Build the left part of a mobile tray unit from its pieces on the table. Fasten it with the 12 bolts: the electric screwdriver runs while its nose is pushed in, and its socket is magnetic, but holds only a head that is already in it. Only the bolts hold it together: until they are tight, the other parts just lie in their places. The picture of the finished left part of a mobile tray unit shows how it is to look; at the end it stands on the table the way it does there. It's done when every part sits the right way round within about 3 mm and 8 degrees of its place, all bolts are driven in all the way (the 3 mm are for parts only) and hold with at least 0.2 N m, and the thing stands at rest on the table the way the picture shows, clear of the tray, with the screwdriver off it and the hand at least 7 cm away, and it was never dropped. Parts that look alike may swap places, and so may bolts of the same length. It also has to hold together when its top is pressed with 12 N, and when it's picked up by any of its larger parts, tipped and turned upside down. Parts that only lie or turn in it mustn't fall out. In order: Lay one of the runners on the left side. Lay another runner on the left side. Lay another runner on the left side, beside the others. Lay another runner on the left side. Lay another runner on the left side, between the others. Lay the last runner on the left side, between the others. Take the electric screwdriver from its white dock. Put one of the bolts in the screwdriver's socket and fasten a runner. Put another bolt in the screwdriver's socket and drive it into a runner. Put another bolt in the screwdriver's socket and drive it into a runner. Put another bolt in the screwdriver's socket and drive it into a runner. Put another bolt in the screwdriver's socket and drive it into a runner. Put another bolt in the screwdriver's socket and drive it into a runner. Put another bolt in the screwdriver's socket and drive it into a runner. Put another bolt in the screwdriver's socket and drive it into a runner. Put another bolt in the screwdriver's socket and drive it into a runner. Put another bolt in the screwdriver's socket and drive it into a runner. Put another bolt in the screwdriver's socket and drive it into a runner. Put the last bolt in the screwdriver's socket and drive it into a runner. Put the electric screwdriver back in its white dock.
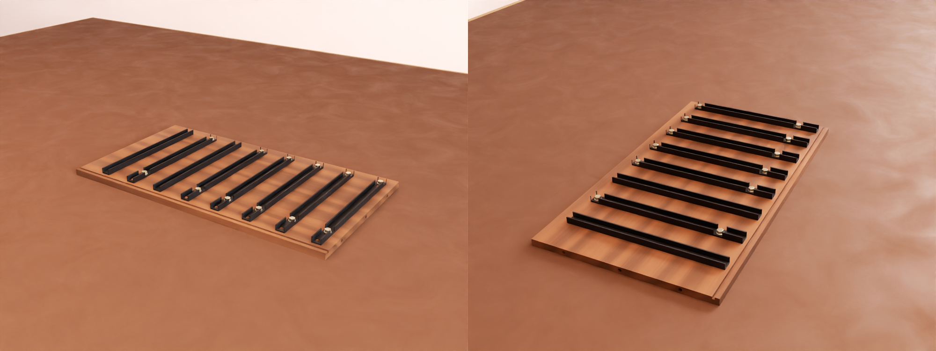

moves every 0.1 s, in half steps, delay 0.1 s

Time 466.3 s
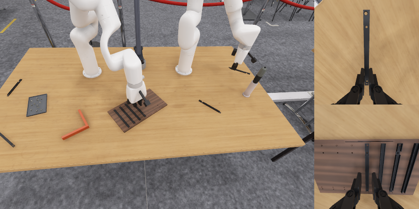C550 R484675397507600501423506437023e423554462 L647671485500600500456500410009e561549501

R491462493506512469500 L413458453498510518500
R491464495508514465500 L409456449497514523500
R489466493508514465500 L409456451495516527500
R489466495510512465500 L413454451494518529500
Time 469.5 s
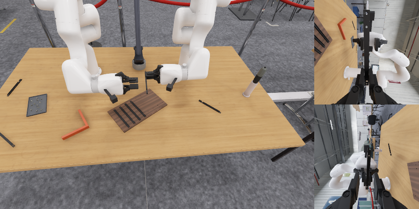C550 R484631390599500511500600500032e411553455 L495631404400503491497400498009e562550480

L487500490497498504500
L495500495
L500502498
hold
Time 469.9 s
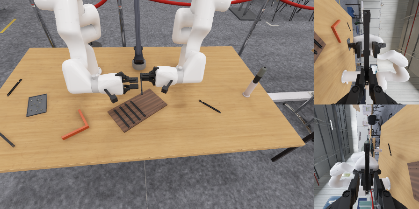C550 R484631390599500511500600500032e411553455 L492631402401500490500400500009e562550478

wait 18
R504500501
R508502501500500502500
R514502502
R514498500
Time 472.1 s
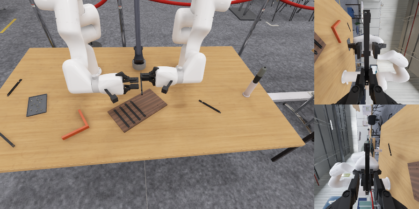C550 R485631390599501511499600500032e411553455 L492631402401500490500400500009e562550478

R512498502
R508498501
R506500501
hold
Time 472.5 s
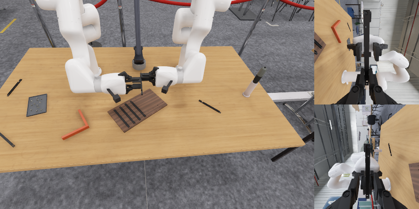C550 R487631391599501511499600500032e412553456 L492631402401500490500400500009e562550478

hold
R500500500500500500468
hold
hold
hold
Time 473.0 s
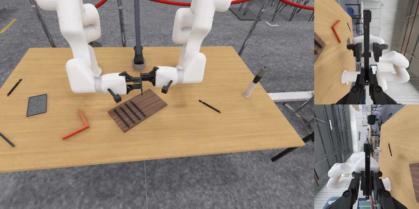C550 R488631391599501511499600500024e412553456 L492631402401500490500400500009e562550478

hold
hold
hold
hold
